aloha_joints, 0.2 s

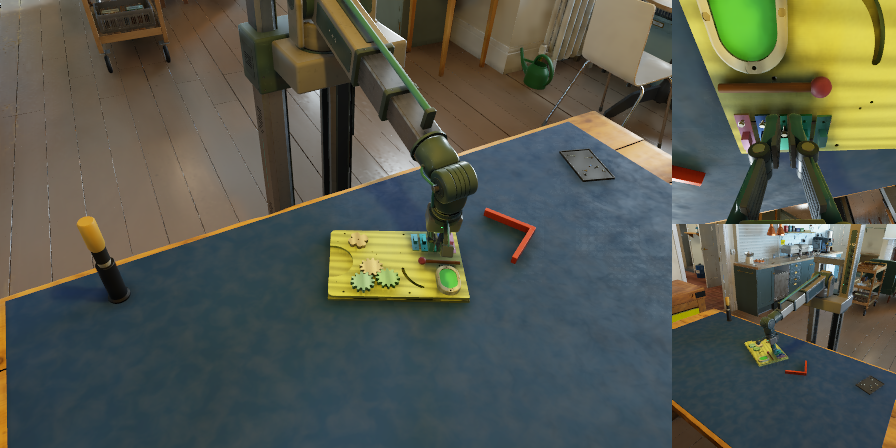R joints 4 77 116 116 5 -89 -156, 676 -20 43, -20 10 -97, -48 -88 0, 7. Torso joints 693. Base. Camera 1313 -603 872, -66 33 -67, 45 89 0
[0.064, 1.339, 0.116, 0.116, 0.092, -1.545, -2.717, 0.07, 0.693, 0.000, 0.000, 0.000]

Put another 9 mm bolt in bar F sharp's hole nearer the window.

[0.065, 1.337, 0.117, 0.117, 0.095, -1.552, -2.719, 0.07, 0.693, 0.000, 0.000, 0.000]
